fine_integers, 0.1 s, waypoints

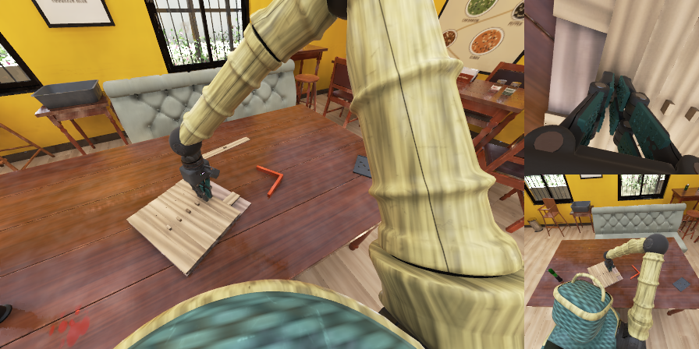R 592 113 43, 0 0 -100, -71 71 0, 7. Base. Camera 131 -17 550, 71 -14 -69, -20 -98 0
59249,11310,4316,12014,-29002,-60,721,0,0,0

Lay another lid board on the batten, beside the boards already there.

59185,11415,4199,12028,-29022,31,0,20,1,0
